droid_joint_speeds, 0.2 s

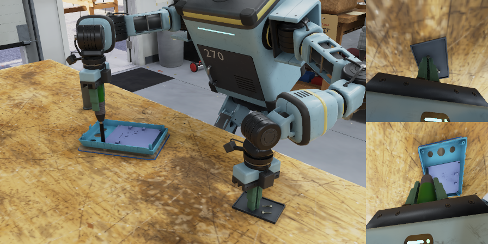R joints 118 12 -80 63 84 -97 -73, 622 -82 164, 1 0 -100, -84 -55 0, 34. L joints 98 63 -80 87 -99 80 -80, 523 440 15, 0 0 -100, -97 24 0, 3. Torso joints 371. Base. Camera 1156 832 597, -63 -64 -44, -71 71 -1

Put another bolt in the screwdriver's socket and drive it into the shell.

[0.00, 0.00, 0.00, 0.00, 0.00, 0.00, 0.00, 0.79, 0.00, 0.00, 0.00, 0.00, 0.00, 0.00, 0.00, 1.00, 0.000, 0.000, 0.000, 0.00]
